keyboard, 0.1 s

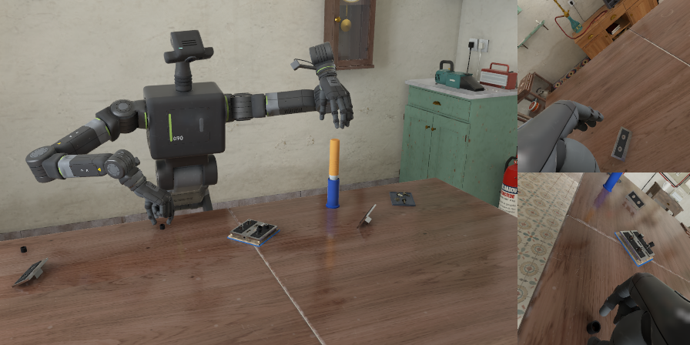R -318 643 1397, 1 100 0, 100 -1 -1, 17, tips 15 24 124, 15 69 125, 6 43 74, -10 40 66, -21 39 60. L 221 359 1518, -1 100 0, -33 0 94, 96, tips 15 12 123, 21 -106 124, 4 -106 125, -13 -107 122, -28 -104 102. Base. Camera 671, -1 33 94, 100 2 0

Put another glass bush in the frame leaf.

R> f4
